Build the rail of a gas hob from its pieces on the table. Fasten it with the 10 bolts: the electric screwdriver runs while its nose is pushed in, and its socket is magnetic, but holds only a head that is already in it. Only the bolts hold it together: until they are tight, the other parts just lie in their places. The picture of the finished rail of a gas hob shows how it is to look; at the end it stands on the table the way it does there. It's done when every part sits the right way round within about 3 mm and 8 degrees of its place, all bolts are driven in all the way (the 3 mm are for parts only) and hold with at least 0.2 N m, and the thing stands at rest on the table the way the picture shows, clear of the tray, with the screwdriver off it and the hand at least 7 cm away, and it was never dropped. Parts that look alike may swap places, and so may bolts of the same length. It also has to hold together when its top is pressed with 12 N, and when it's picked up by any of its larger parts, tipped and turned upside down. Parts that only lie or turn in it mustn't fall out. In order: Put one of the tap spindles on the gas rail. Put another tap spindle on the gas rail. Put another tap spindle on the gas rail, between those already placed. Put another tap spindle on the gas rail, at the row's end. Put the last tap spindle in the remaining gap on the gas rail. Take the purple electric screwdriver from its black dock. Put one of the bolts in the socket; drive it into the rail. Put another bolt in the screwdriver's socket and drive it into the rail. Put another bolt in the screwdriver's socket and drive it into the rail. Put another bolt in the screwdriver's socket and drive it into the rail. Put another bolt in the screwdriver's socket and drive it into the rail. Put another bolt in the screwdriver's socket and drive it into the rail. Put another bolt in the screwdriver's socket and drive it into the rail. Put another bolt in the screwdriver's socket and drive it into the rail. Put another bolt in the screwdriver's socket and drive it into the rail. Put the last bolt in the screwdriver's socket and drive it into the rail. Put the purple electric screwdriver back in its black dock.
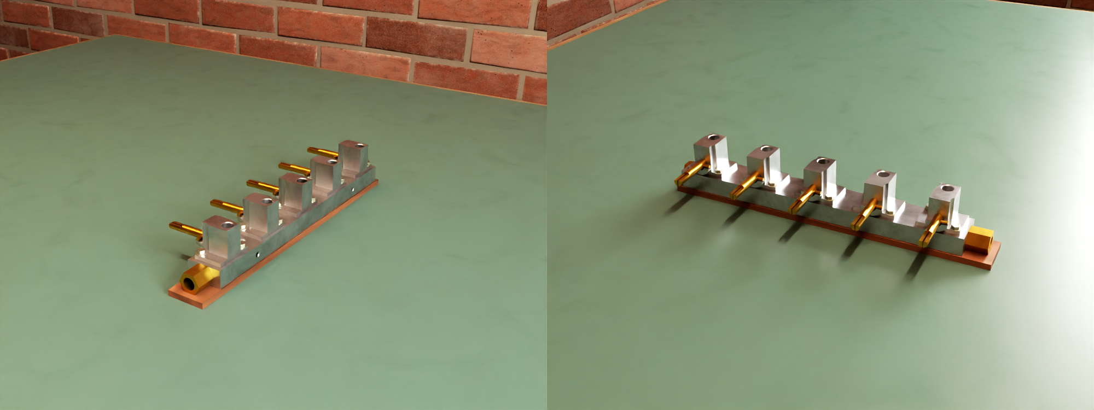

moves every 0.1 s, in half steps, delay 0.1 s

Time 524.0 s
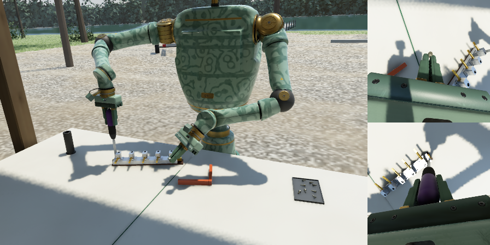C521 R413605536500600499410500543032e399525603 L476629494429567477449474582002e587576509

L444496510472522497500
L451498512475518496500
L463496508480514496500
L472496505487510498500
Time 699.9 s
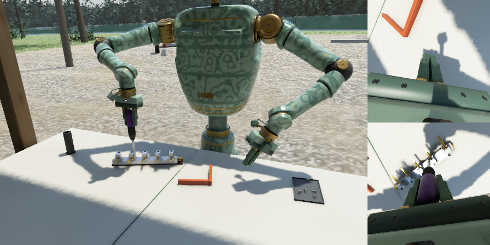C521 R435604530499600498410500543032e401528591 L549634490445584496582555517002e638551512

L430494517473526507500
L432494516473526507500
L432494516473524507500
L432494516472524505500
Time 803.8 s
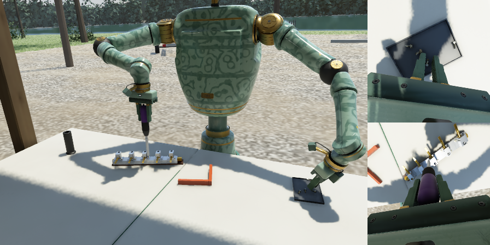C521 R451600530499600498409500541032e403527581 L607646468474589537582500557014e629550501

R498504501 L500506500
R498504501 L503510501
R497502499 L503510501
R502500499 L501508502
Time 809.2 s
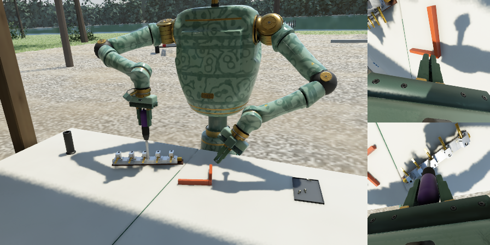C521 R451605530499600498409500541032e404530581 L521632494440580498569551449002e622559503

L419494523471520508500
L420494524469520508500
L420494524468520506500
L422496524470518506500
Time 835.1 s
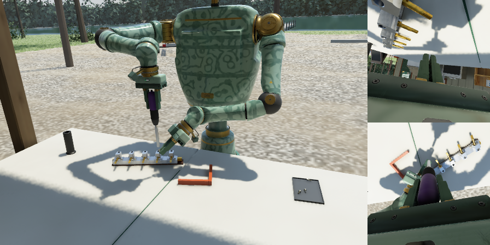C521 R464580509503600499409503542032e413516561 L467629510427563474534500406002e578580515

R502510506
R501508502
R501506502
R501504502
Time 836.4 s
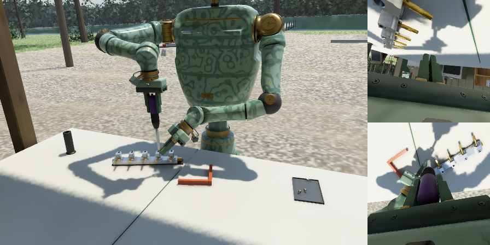C521 R464584510504600499408504539032e412519561 L467629510427563474534500406002e577580515

R503500501 L502498499
R501498502500496500500
R499498503500490500500
R499498503500492500500
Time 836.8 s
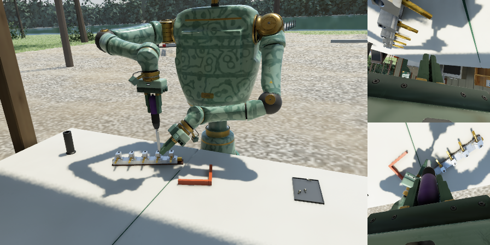C521 R464584510503600499411503545032e413519561 L467629510427563474533500406002e578580515

hold
R501498502
hold
hold
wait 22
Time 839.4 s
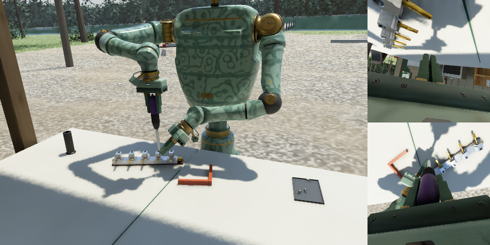C521 R464584510504600499409504542032e412519561 L467629510427563474533500406002e578580515

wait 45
L501500502500500500515
L501500502500500500508
L501498502
R500490500 L509492503
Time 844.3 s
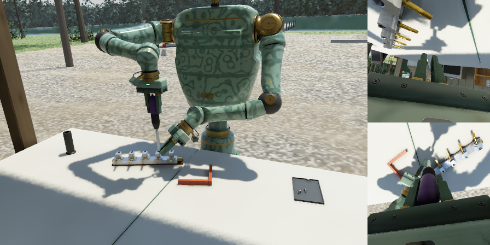C521 R464584510503600499409503542032e413519561 L467629510427563474533500406010e578580515

R500484500 L523484505
R501480502 L552482498506494498500
R501478504 L584484485514488491504
R496480514 L599492476517484488500
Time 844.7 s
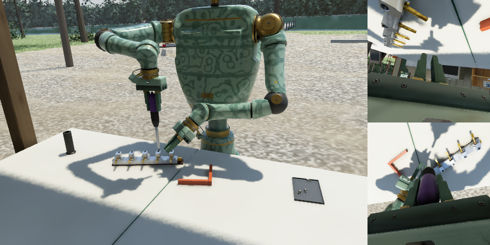C521 R464582510503600499409503542032e412517561 L476626510429565474536502407012e583580514

R489484531501500502500 L603500468517480488500
R481496557 L604504466517480488500
R474510574499500504500 L604506466517480488500e580476495
R474522580 L606508463517478488500
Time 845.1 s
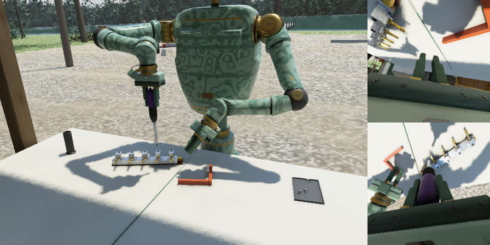C521 R461580519502600499409502542032e409515567 L498625503438574473549510414014e600576510

R477532577501500504500 L606510463517478488500
R485548562 L607510460515478489500
R492558540 L605510461515478489500
R501554523501500502500 L606510459515476489500
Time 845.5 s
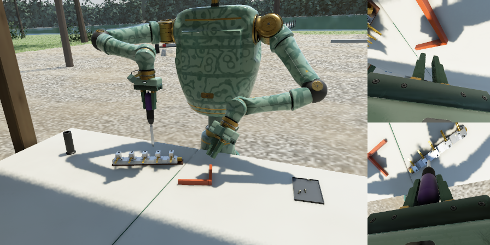C521 R457587532500600498409500542032e403519579 L518627496448581473562515423014e617568510

R504542507e504534501 L606510459515476487500
R504528501 L605510461513478487500
R503520501 L605512461511478488500
R503512501 L603514462511476488500
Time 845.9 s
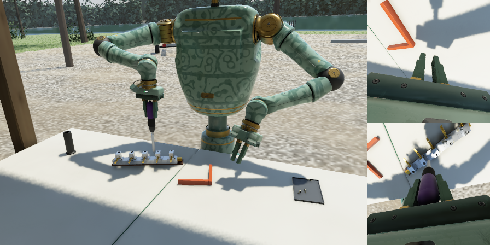C521 R457598535499600499409499542032e404526580 L544629486461588475577516438014e630557509

R503506501 L603514462511474488500
L601514462511476488500
R500498500 L604514464511476488500
R500498500 L603516462508476487500
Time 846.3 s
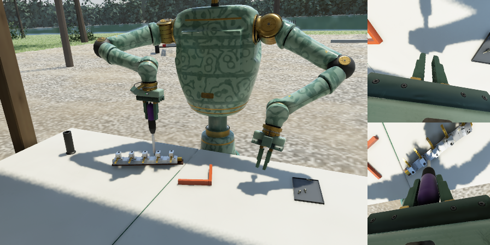C521 R457600535499600499409499542032e404528580 L566633478473593476588513455014e639547510

L603518462506476487500
L603524462506474487500
L599528463506474487500
L585532470504478488500
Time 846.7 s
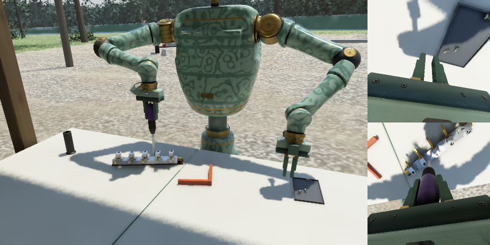C521 R457600535499600499409499542032e404528580 L588637469487597477596507473014e644541511

L568536476504482488500
L542534486503488491500
L521528493501492496500
L506520500499496498500
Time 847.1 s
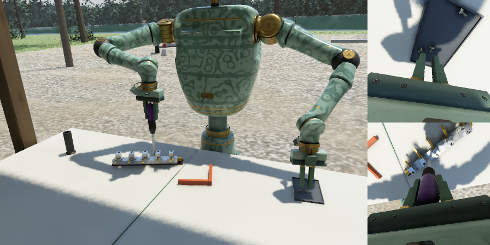C521 R457600535499600499409499542032e404528580 L600645465496598479599501485014e643542511

L503512501
hold
hold
hold
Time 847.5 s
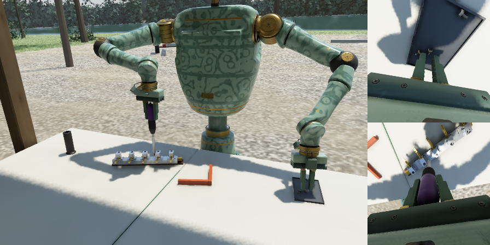C521 R457600535499600499409499542032e404528580 L601647465497598479599500486014e642544511

hold
hold
hold
hold
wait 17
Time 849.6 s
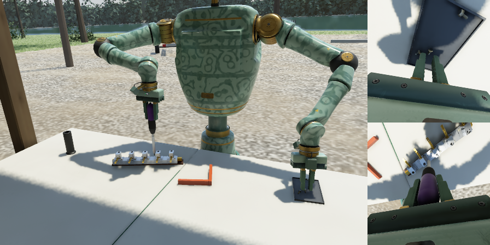C521 R457600535499600499409499542032e404528580 L601647465497598479599500486014e642544511

hold
hold
hold
hold
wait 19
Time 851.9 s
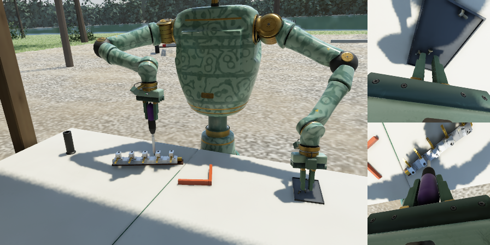C521 R457600535499600499409499542032e404528580 L601647465497598479599500486014e642544511

hold
hold
hold
hold
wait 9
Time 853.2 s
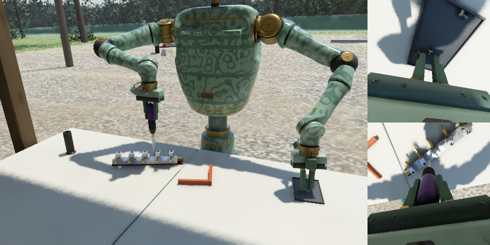C521 R457600535499600499409499542032e404528580 L601647465497598479599500486014e642544511

hold
hold
hold
hold
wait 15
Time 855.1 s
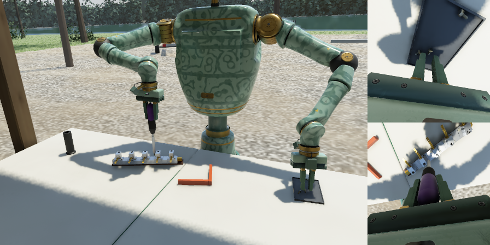C521 R457600535499600499409499542032e404528580 L601647465497598479599500486014e642544511

hold
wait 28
L500500500500500500495
R503500501 L500502500
R504504501 L502504499500498500500
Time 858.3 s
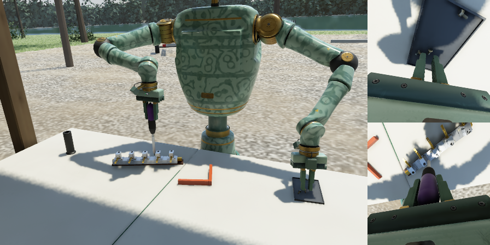C521 R457600535499600499409499542032e404528580 L601647465497598479599500486009e642544511

R506504500 L502508499
R504502499 L502510499
R502500499 L502510499
R503498501 L500508500
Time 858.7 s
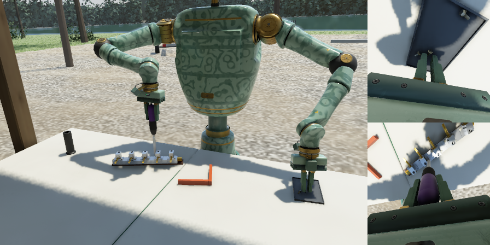C521 R458601535499600499409499542032e404528579 L601649465497598479599500486009e641545511

R501498504 L501506502
R497498505 L501504502499500498490
R497498503
R499498498
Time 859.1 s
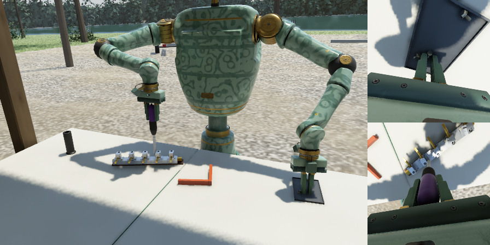C521 R458601535499600498409499542032e404529579 L601650464498598479599500486005e641547511

R501500496
R502500499
hold
hold
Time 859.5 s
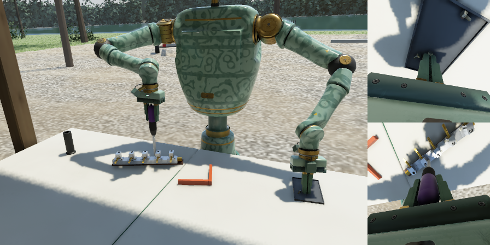C521 R458602535499600499409499542032e404529579 L601650465498598479599499487002e641547511

hold
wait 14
R501500502 L500498500
R501508502 L501486502
R500514500 L495470504501498504500
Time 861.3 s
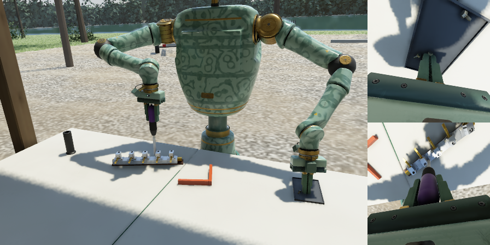C521 R458602535499600499409499542032e404529579 L601650465498598479599499487002e641547511

R500512500 L466456511506490513500
R501508502 L437452521514482523500
R499508503 L416462528517480526500
L407474531517478526500
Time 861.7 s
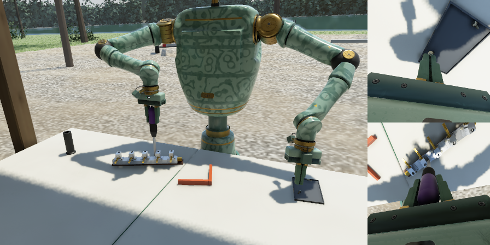C521 R458604535498600499409499542032e405530579 L592641468488598484599511496002e643542511

L403482532516478524500
R500506500 L403482532518478523500
R500508500 L403484532520478523500
L403486532520478523500
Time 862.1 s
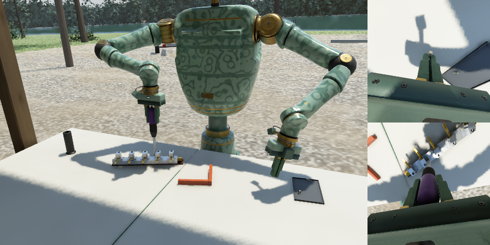C521 R458604535498600499409499542032e405530579 L571637475473596494595528515002e640546509

L403488532522478522500
R499506503 L404490534523478520500
R499508503 L404490534523480520500
L403490532523480520500
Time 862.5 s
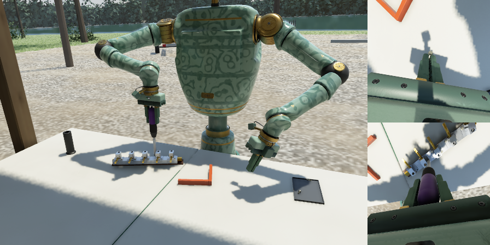C521 R458604535499600499409499542032e405530579 L550635482458591504585538536002e633552507

L403492532525480519500
L406492533527480517500
L404492534527480517500
R501508502 L403492532527480517500
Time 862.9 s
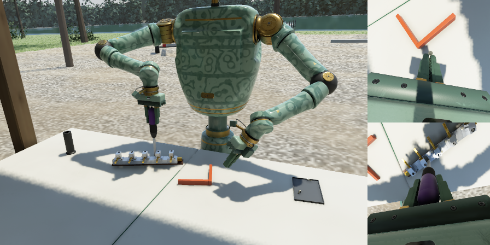C521 R458604535499600499409499542032e405531579 L529633489445583514573539556002e623560506

L403492532528482516500
L405490531530482513500
L405490531530484513500
L407492531530486513500
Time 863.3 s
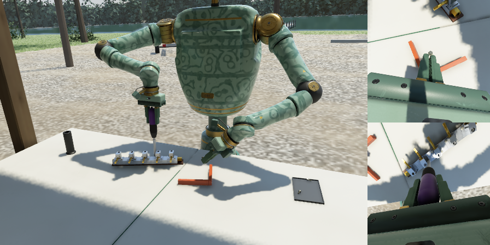C521 R458605535498600499409499542032e405531579 L511631495436573521562533571002e611568506

L407494531532486513500
L407492531532486513500
L407492531532488513500
L409492530532488513500
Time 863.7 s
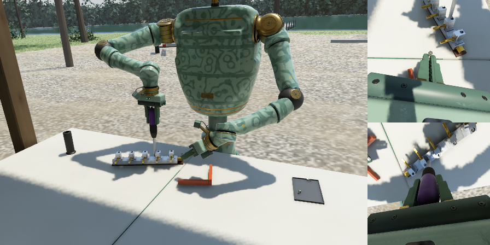C521 R458605535498600499409499542032e405531579 L488630503425559531550518585002e595575508

L419492529529490511500
L434494524524494509500
R501506502 L451496518517496507500
L464496512512496504500
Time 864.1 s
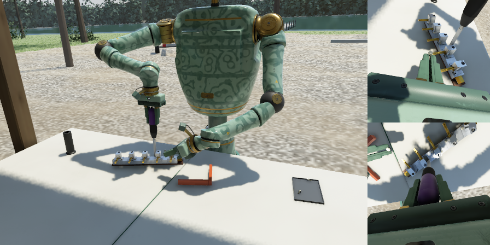C521 R458605535498600498409499541032e405531579 L471628508419545538544504590002e579579514

L477498508507498502500
L487498504505498503500
hold
L499500503500500500500
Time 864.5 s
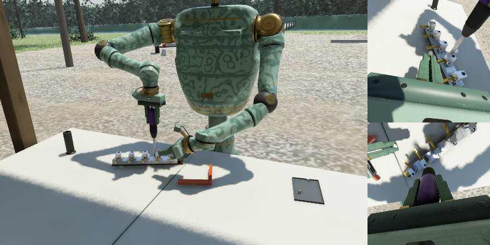C521 R458605535498600498409499542032e405531579 L467628510418541539542500591002e574580516

hold
hold
hold
hold
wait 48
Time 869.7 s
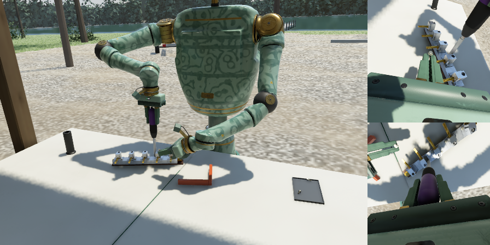C521 R458605535498600498409499542032e405531579 L466628510418542539543500591002e573580516

hold
hold
hold
hold
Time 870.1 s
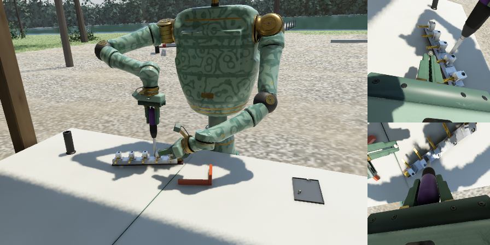C521 R458605535498600498409499542032e405531579 L466628510418542539543500591002e573580516

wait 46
R498484501
R496454501
R499438496502498499500
R503440491500496500500
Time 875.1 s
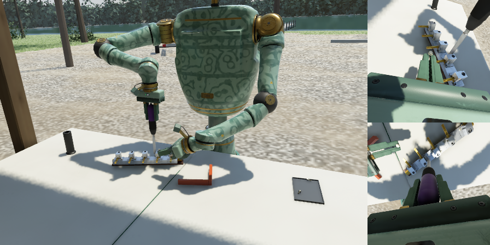C521 R458599535499600499409500542032e404528579 L466628510418542539543500590002e574580516

R509440476499492498500
R512432460499488498500
R515428444500486500500
R518434439500488500500
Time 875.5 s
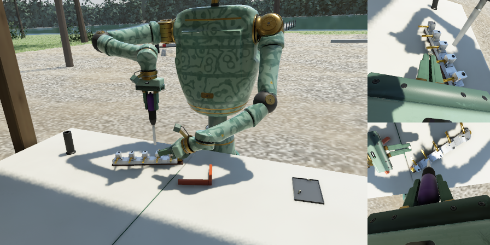C521 R459585528500600499406500535032e405520576 L466628510418542539543500591002e574580516

R518442433499488498500
R519450430499486498500
R517474437499488498500
R512506454497490499500
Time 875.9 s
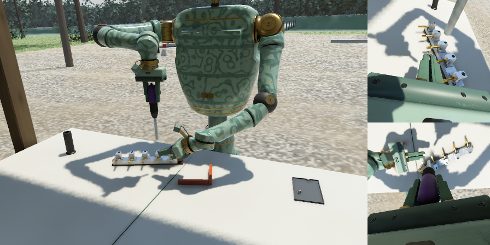C521 R463574514501600500403501526032e410513565 L466628510418542539543500591002e573580516

R506522475498494501500
R502520493
R502514499
R501510502
